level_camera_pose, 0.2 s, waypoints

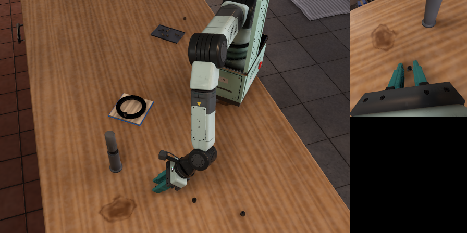R -56 1145 693, -65 76 -1, -2 0 100, 26. Camera 1928, 0 75 66, 100 0 0
R486786423435576499498500600026

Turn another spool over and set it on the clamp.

R487786423422562500499500600026
